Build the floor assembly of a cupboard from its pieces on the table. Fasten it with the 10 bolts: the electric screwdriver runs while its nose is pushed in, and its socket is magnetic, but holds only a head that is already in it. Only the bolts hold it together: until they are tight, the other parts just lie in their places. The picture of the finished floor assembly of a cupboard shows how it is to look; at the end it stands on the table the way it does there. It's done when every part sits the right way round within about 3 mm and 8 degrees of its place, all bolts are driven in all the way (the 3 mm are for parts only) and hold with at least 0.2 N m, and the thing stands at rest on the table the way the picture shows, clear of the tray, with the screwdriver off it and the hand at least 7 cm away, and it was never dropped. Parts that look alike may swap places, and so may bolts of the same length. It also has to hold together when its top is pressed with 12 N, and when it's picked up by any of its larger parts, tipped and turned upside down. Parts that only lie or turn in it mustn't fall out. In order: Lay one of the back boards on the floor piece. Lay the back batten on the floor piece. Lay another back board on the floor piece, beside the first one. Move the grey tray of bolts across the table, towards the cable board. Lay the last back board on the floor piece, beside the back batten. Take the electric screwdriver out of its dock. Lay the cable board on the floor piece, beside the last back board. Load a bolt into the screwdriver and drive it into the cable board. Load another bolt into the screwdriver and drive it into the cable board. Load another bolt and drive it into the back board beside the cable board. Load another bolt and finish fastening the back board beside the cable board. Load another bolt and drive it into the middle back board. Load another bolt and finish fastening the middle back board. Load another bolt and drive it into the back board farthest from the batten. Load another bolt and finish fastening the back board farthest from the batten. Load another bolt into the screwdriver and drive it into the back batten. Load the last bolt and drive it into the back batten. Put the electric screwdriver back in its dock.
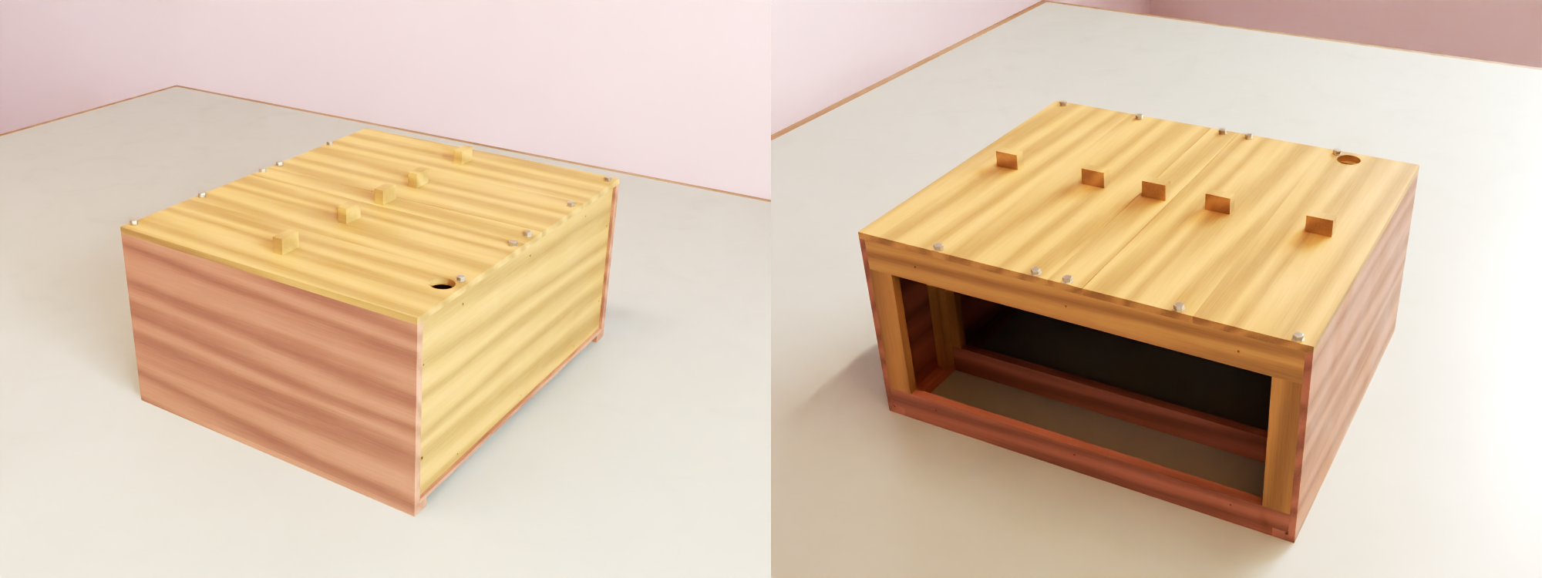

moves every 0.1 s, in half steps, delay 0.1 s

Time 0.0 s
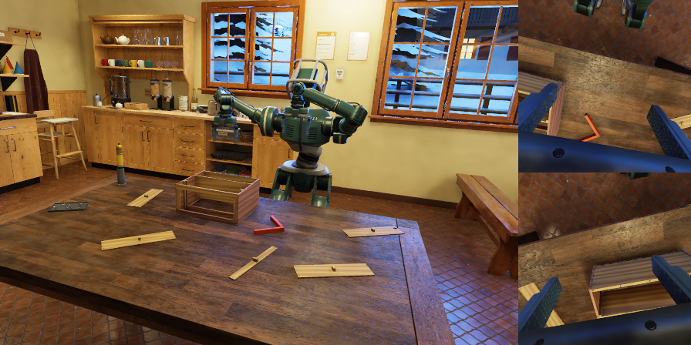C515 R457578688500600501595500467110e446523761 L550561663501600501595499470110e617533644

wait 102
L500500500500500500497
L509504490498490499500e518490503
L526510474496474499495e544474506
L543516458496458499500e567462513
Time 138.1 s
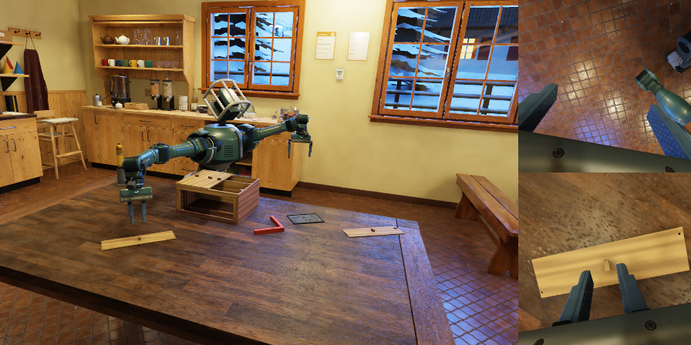C515 R397632537514595473410501457030e390586626 L565604730498600499400498500110e558567804

R499506498
R500502500500500500495
hold
hold
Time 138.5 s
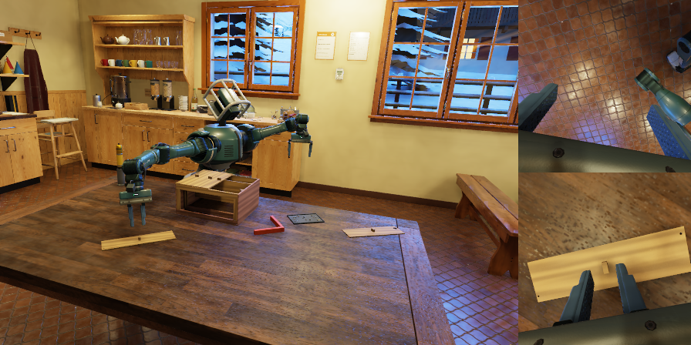C515 R397633537514595472409501458028e390586626 L565604730498600499400498500110e558567804

hold
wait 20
R499514502
R499530504498498499500
R499546504
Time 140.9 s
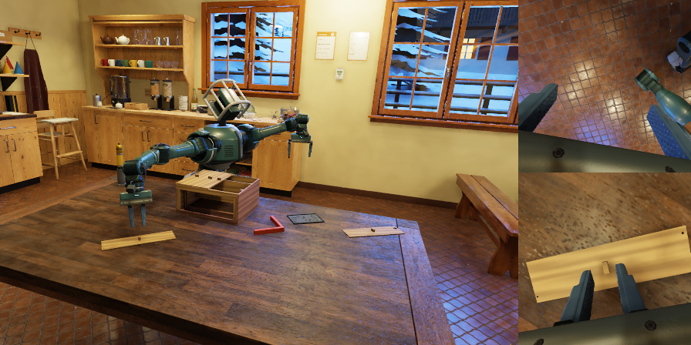C515 R397636537514595472410501457028e389587627 L565604730498600499400498500110e558567804

R501552502
R504546499
R505532497
R503516497
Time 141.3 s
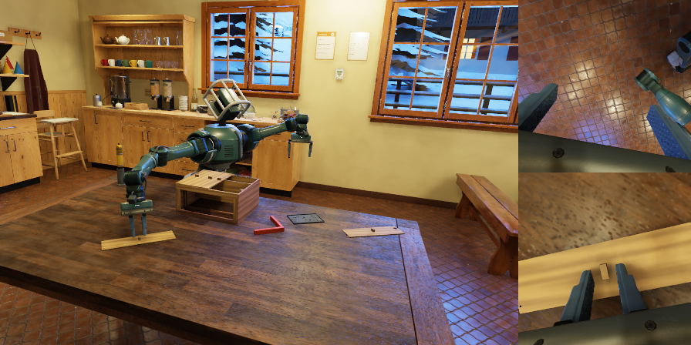C515 R397646537514595472410501457028e389589627 L565604730498600499400498500110e558567804

R501506498
hold
R500500500500500500472
hold
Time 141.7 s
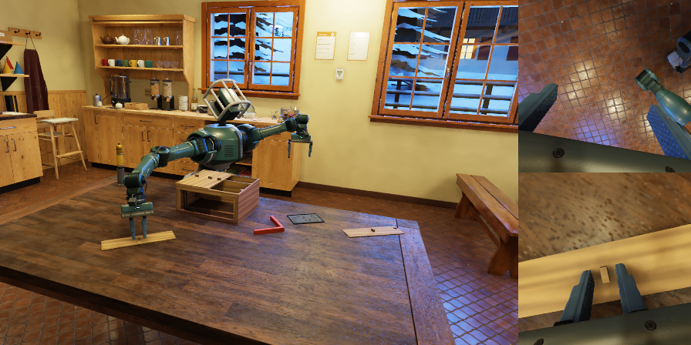C515 R397646537514595472410501457023e389589626 L565604730498600499400498500110e558567804

hold
hold
hold
hold
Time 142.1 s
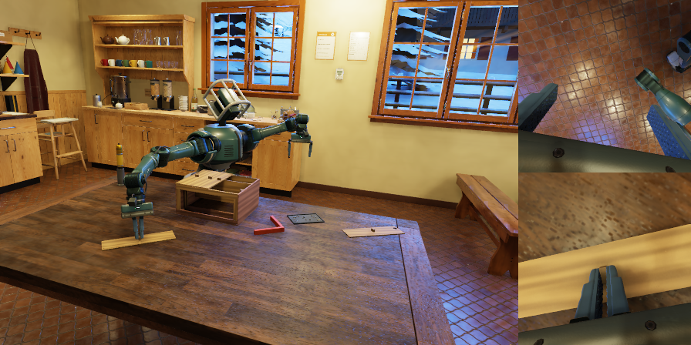C515 R397646537514595472410501457007e389589626 L565604730498600499400498500110e558567804

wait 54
R500494500
R500478500
R502456501
R512430503
R526412503
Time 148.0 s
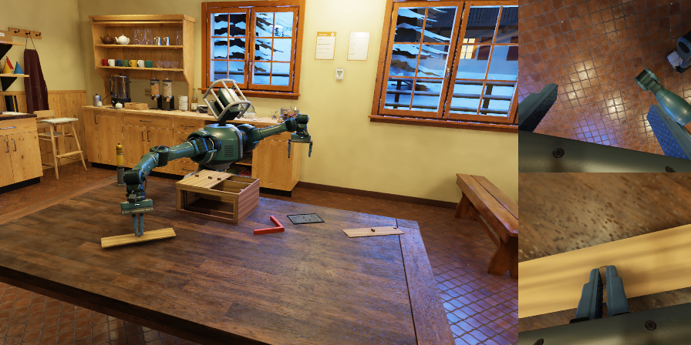C515 R398640537514595472410501457007e388588627 L565604730498600499400498500110e558567804

R543404504
R557404504
R562408503
R562410503
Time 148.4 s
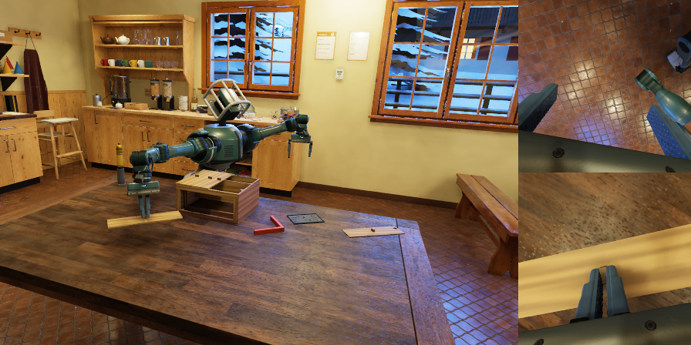C515 R407620538514595472410501457007e392582626 L565604730498600499400498500110e558567804

R559412504
R560412507
R564414510
R566416515
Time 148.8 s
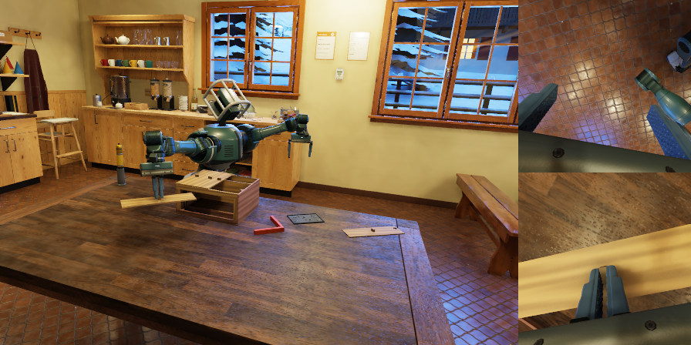C515 R420601539514595472410501457007e401573624 L565604730498600499400498500110e558567804

R571420522
R577428530
R580440540
R582456548
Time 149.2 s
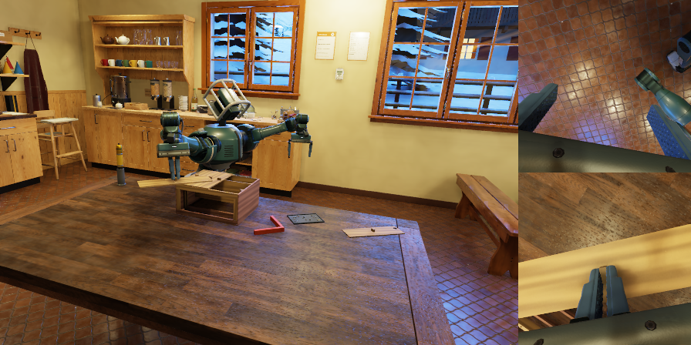C515 R436584544514595472410501457007e408566624 L565604730498600499400498500110e558567804

R580478561
R578492570
R568498582
R561496592
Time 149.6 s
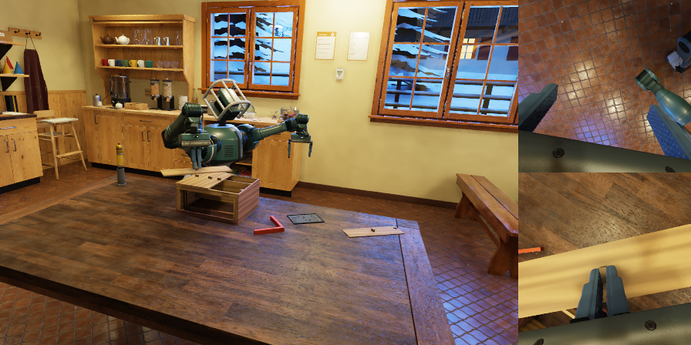C515 R453580558514595471410500457007e403568625 L565604730498600499400498500110e558567804

R553498596501500498500
R545500598
R535502602
R531502603e484502504
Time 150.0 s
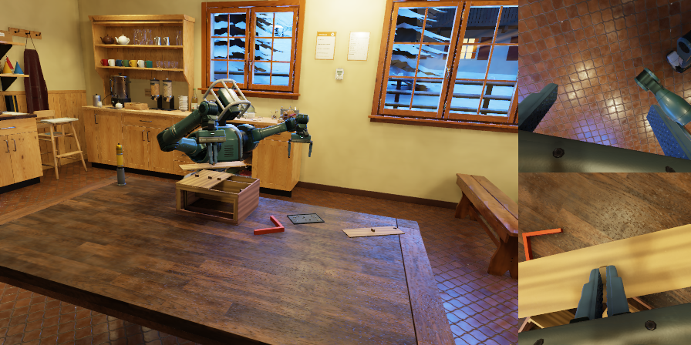C515 R463579579514594470410500457007e399571625 L565604730498600499400498500110e558567804

R526502599
R519502587
R511504563
R505502539
